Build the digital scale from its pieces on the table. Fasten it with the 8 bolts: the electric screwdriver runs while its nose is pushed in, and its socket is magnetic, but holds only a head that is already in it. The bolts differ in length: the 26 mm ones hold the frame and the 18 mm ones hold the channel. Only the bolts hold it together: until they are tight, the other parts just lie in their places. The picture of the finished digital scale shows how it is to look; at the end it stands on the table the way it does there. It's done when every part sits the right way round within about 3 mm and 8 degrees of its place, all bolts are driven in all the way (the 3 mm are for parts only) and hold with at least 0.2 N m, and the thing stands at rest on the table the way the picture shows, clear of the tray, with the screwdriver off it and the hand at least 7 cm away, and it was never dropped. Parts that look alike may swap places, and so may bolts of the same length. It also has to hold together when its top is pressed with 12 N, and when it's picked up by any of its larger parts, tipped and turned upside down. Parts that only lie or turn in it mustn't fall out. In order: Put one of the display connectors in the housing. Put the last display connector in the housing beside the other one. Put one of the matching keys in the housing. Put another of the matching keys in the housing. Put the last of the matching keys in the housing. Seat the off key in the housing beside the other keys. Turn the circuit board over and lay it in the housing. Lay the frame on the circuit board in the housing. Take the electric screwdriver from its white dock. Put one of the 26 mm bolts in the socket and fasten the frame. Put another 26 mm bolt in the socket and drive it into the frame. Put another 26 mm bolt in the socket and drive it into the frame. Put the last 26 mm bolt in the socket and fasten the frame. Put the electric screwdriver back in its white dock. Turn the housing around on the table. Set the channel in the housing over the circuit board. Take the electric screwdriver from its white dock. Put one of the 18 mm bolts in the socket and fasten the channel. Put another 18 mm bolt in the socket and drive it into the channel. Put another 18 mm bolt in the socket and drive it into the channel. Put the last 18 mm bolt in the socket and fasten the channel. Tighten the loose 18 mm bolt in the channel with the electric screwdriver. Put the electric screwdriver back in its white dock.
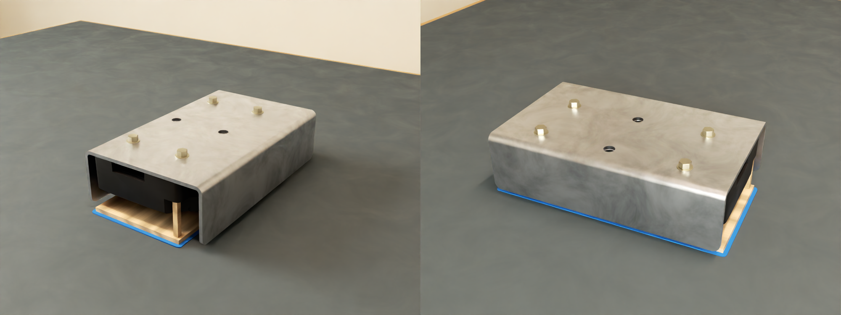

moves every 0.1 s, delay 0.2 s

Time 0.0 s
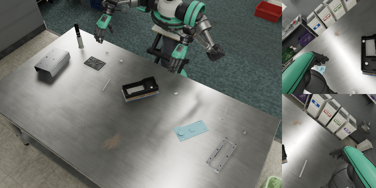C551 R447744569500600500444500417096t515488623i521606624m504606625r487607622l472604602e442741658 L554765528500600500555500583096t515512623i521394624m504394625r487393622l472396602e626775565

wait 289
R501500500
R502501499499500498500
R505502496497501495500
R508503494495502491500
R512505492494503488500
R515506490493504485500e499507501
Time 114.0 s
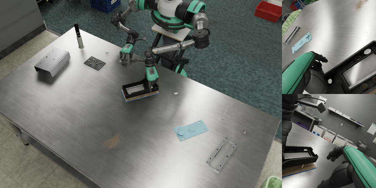C551 R479803569498586449454454424065t515505626i524583626m506586625r490541566l479539560e455797688 L519813528490599511470486594069t516511623i515396624m506456574r490460566l478461559e601738555

Rt500509500i500488500m500488500 L549502483499495499500e539500505
Rt500511500i500494500m500488500 L551503483499494499500
Rt500511500i500495500m500495500 L550503483498494499500
Rt500511500m500496500 L550503483498493499500
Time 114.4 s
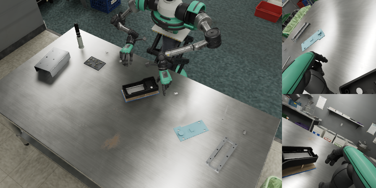C551 R479803570498586449454454424042t515512625i524568626m506570625r490541566l479539560e454798687 L541814520490599508463489592069t516511623i515396624m506456574r490460566l478461559e619738557

Rt500512500 L550502483499492498500e533503513
Rt500504499i500497499m500496499 L550501483499492498500
Rt501514496i499492498m500492497r500500498l500500498 L550500483499492499500
Rt502521493i498488496m500489495r500500497l501500497 L550503483499491498500
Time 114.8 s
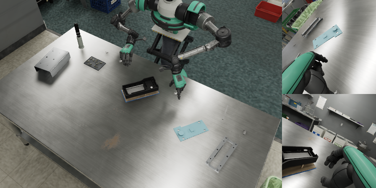C551 R479803569498586448454453424024t515526625i524565626m506565625r490541566l479539560e455796688 L563815513491600505453492588069t516511623i515396624m506456574r490460566l478461559e634740563

Rt501517495i499492497m500493497r500500497 L549501482499491498500
Rt500506498i500498499m500498499r500500497l501501497 L550502482499491498500t500498501i500502501
Rt498486505i502510503m500510504r500500502l500500502 L550502482499490498500t499489501i499510501
Rr500500502l500500502 L550502484499489498500t500486500i500515498
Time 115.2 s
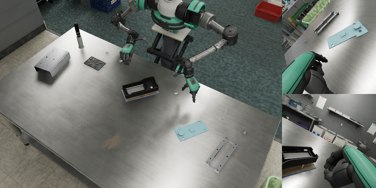C551 R479803569498586449454454424000t516543619i522554622m506555621r490541563l479539557e455796688 L586816505493600503441494581069t516511623i515396624m506456574r490460566l478461559e646744570

Ri501507502m500507503 L548502485499489498500t500487497i500512496
Rr500500502l500500502 L546501485499489498500t500490492i500510489
L544501485500489498500t500488484i500511485
L541502486500490498500t500491486i501511488
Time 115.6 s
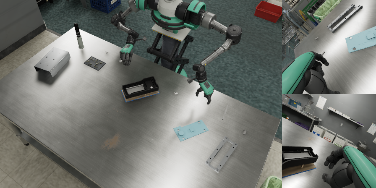C551 R479803570498586449454454424019t515530624i524564625m506564625r490540565l479539558e455796688 L607817498495600500429496570045t516495622i515413622m506456574r490460566l478461559e652746575

L540502486499490498500t501489491i502510494
L539501487499490498500t501489496i501509498
L539502488500490498500t501490499
L538503488500491498500t501492500i501505500
